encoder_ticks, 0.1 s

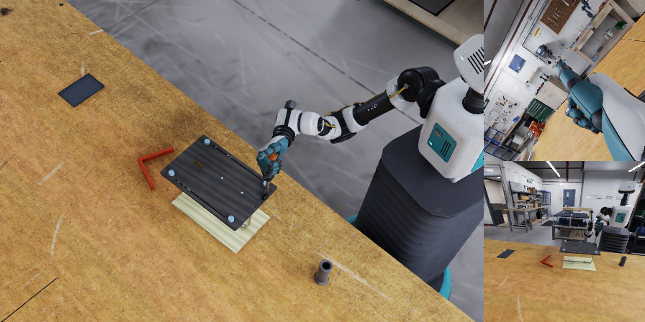R joints 25 25 123 61 -48 75, 561 -150 367, 25 97 6, 97 -25 3, 0, tips 64 96 79, 22 32 66, 5 30 66, -12 31 68, -28 39 71. Torso joints 287. Base. Camera 1193 520 1703, -35 -47 -81, -84 54 5
2332,2329,3447,2743,1498,2900,0,64,96,79,22,32,66,5,30,66,-12,31,68,-28,39,71,287,0,0,2048

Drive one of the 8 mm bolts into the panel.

2335,2324,3445,2741,1492,2895,0,64,96,79,22,35,62,5,33,60,-12,33,63,-28,39,70,287,0,0,2048
